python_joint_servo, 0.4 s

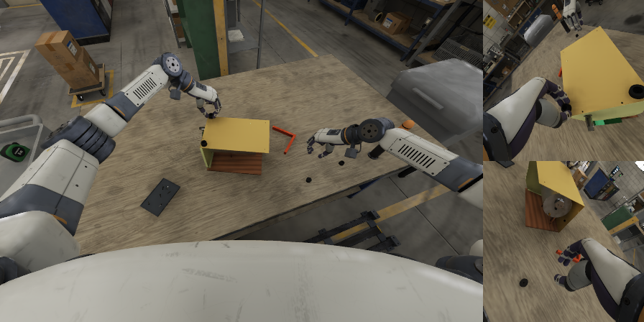R joints 41 65 -59 97 87 -45 -30, 520 -300 143, 0 0 -100, 64 77 0, 26, tips 15 26 125, 23 67 126, 7 67 126, -10 41 66, -21 39 59. L joints 67 26 -63 59 94 -71 -58, 658 126 219, 0 0 -100, -18 98 0, 14, tips 15 -33 124, 24 -61 125, 6 -63 125, -10 -41 60, -21 -40 55. Torso joints 782. Base. Head 0 58. Camera 119 0 719, 53 0 -85, 0 -100 0
right.servo_j([0.717, 1.133, -1.027, 1.698, 1.525, -0.783, -0.526])
right.gripper.move(0.026)
right.move_thumb(0.015, 0.026, 0.125)
right.move_index(0.023, 0.067, 0.126)
right.move_middle(0.007, 0.067, 0.126)
right.move_ring(-0.010, 0.041, 0.066)
right.move_little(-0.021, 0.039, 0.059)
left.servo_j([1.164, 0.459, -1.091, 1.027, 1.644, -1.240, -1.006])
left.gripper.move(0.014)
left.move_thumb(0.015, -0.033, 0.124)
left.move_index(0.024, -0.061, 0.125)
left.move_middle(0.006, -0.063, 0.125)
left.move_ring(-0.010, -0.041, 0.060)
left.move_little(-0.021, -0.040, 0.055)
torso.move(0.782)
base.move(0.000, 0.000, 0.000)
head.move(-0.001, 1.011)

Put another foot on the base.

right.servo_j([0.721, 1.134, -1.025, 1.701, 1.525, -0.788, -0.523])
right.move_ring(-0.010, 0.041, 0.065)
left.servo_j([1.168, 0.468, -1.127, 1.031, 1.670, -1.216, -1.011])
left.gripper.move(0.000)
left.move_thumb(0.015, -0.034, 0.124)
left.move_index(0.024, -0.059, 0.125)
left.move_middle(0.006, -0.062, 0.125)
left.move_ring(-0.010, -0.041, 0.059)
left.move_little(-0.021, -0.041, 0.054)
torso.move(0.780)
